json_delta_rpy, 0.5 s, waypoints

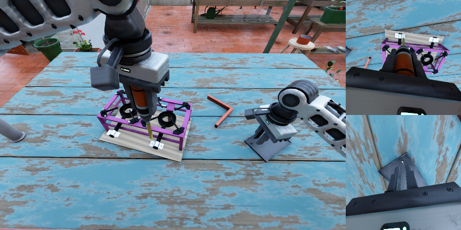R 374 -307 37, 0 -1 -100, 99 17 -1, 13. L 339 65 246, 0 0 -100, 39 92 0, 34. Base. Head 0 50. Camera 117 0 476, 64 0 -77, 0 -100 0

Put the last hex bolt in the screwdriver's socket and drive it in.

{"right": {"position": {"x": 0.0, "y": 0.0, "z": -2.0}, "rotation": {"roll": -0.1, "pitch": -0.2, "yaw": 0.0}, "grip": 0.08}, "left": {"position": {"x": 0.2, "y": 0.1, "z": -0.1}, "grip": 0.22}, "base": {"forward": -0.1, "left": 0.0, "turn_left": 0.0}}
